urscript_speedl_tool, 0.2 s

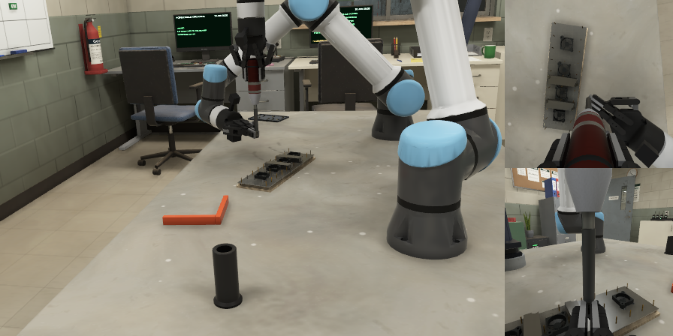R -18 359 1450, 56 11 -82, -83 0 -56, 2. L -5 180 1431, 0 100 0, -94 0 35, 36. Camera 463, -2 31 95, 100 5 0

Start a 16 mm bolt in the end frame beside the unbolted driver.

speedl(in_tool([0.000, 0.000, 0.000, 0.00, 0.00, 0.00]), a=5) # right
rq_move(253) # right
speedl(in_tool([0.002, 0.003, -0.017, 0.00, 0.00, 0.00]), a=5) # left
rq_move(175) # left
